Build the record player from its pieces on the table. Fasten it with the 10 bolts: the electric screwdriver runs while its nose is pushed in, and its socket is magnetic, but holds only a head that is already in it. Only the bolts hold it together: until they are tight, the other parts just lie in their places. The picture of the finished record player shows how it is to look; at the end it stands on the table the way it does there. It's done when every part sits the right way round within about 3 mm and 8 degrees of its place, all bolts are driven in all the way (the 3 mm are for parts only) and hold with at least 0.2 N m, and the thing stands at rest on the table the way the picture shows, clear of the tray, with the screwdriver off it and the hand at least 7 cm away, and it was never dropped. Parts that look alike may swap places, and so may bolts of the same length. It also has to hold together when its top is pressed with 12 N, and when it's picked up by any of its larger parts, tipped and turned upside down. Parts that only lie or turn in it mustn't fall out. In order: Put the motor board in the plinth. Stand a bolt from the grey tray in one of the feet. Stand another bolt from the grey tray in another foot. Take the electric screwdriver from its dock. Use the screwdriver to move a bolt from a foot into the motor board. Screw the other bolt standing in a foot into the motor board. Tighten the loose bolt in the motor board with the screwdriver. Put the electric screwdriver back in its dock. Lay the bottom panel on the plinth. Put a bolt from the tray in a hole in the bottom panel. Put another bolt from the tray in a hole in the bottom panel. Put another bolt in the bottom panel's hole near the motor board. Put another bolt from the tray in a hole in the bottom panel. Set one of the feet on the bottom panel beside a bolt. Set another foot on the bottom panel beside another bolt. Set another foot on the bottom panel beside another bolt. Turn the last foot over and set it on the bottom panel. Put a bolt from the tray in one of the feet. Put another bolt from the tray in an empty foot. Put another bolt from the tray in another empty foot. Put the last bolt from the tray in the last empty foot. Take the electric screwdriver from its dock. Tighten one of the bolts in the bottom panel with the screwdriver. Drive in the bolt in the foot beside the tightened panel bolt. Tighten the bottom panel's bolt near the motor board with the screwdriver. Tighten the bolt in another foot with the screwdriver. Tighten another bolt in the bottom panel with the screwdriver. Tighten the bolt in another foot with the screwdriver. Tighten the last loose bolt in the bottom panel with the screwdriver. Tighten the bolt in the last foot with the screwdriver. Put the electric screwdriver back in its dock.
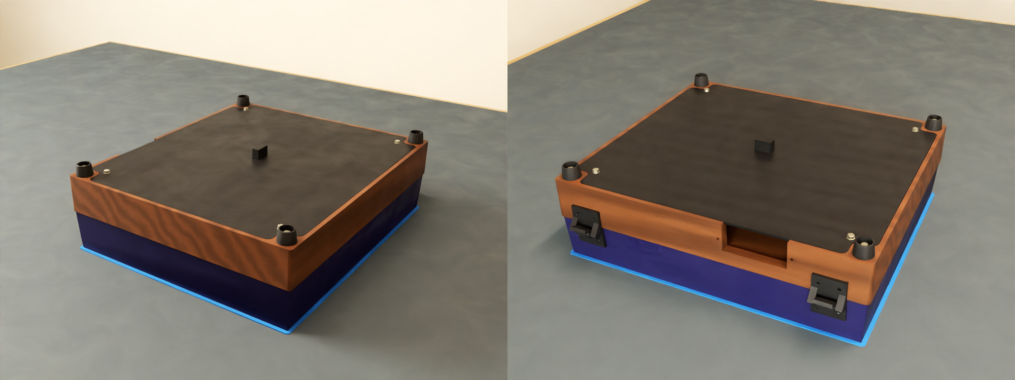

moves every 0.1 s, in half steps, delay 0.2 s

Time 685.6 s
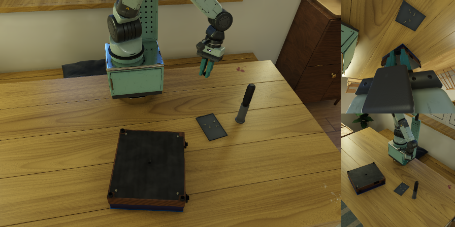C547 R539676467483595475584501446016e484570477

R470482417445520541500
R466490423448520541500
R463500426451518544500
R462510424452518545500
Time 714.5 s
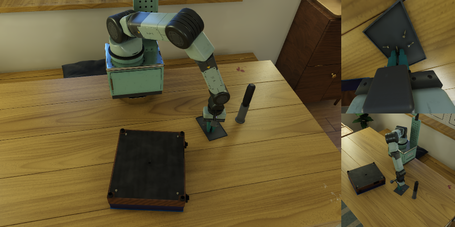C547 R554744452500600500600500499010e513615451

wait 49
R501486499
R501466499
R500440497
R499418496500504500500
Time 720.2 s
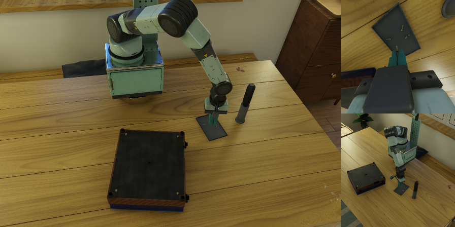C547 R554728450500600500600500494006e506603452

R491472468501568501500
R489484467500568500500
R491488465499566499500
R489492467500566500500
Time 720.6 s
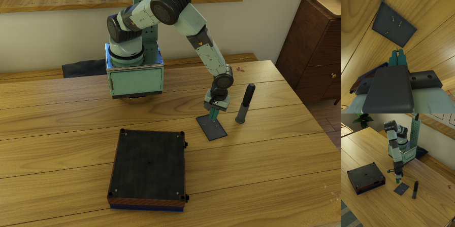C547 R552717445500600500588500453006e501595455

R488494468500566500500
R485492468499568501500
R485492465499566501500
R484492464500568503500
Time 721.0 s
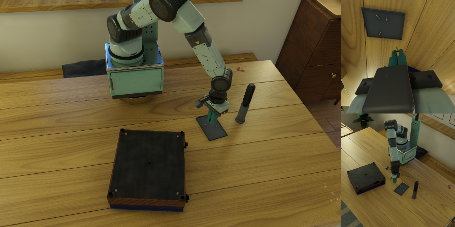C547 R550715438500600500556500417006e500594456

R482494462500566506500
R481494461500566506500
R477496459498566507500
R474496459501566507500
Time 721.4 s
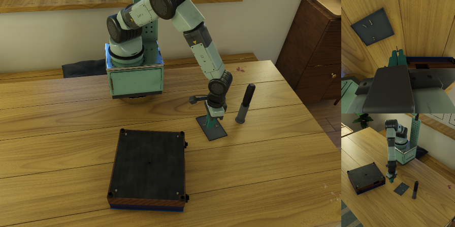C547 R547713431498600500512500401006e501593457

R473494457504566510500
R471494456504566510500
R470494457505566512500
R467498457508566512500
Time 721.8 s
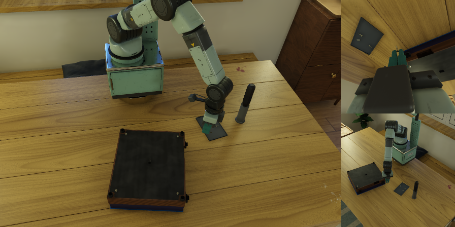C547 R541712422493600503465500406006e502594456

R465498454511566512500
R462498454513564512500
R459498451518564511500
R456498451519564510500
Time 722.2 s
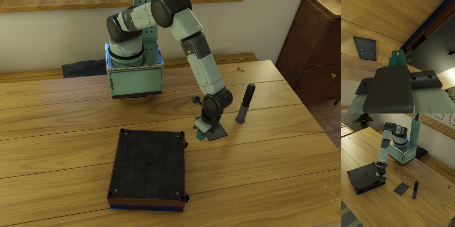C547 R535711413488599513426500433006e501599452

R452500449524562509500
R451500450525562507500
R449500452528560505500
R451498450530560500500
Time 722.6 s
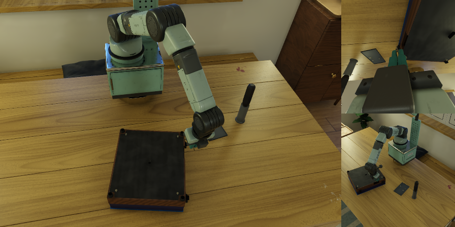C547 R526711403491595531404500472006e497608442

R446500451530560498500
R442498450530560495500
R441496451530560492500
R439496450529560488500
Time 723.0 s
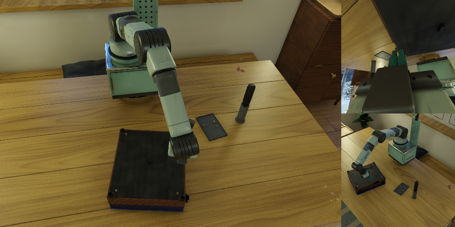C547 R515710393508586551401500515006e486621431

R439498452528560483500
R438498451527560482500
R435498451524562479500
R436494452520560477500
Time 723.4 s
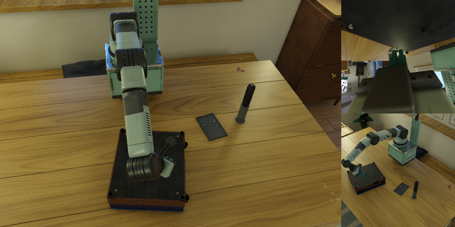C547 R503709383538573557416500554006e469634423

R432492453518560476500
R428492455517560474500
R423494453513560472500
R421494450509562471500
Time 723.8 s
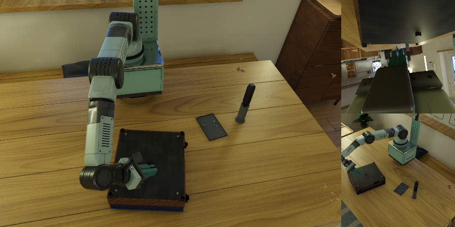C547 R490708373570556544447500585006e450641421

R421494453505560469500
R415492455502562469500
R421494463500556473500
R425498467499550474500
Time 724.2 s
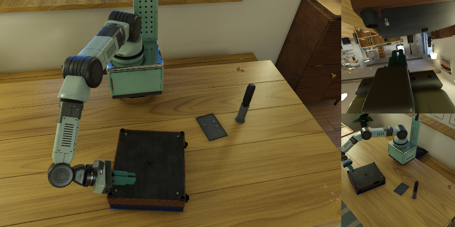C547 R473707363593536512487500599006e430642424

R448510477497536481500
R465524488498524489500
R485532495
R492534499500504497500
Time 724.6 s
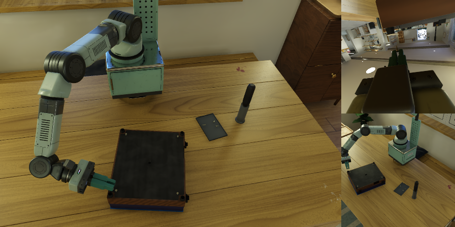C547 R459707357596519478522500598006e416642430

R497522500
hold
hold
hold
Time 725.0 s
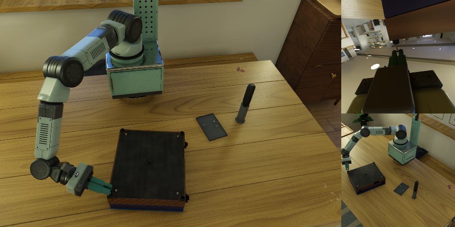C547 R456713356595516473527500596006e414648430

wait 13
R500502500
R500504500
R500506503
R500506503
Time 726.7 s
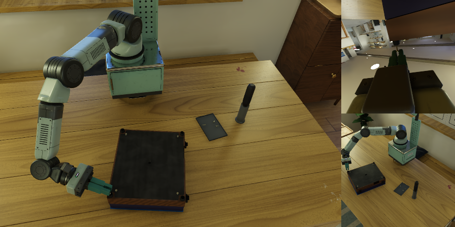C547 R456713356595516473527500596006e414648430

hold
R500502500
hold
hold
hold
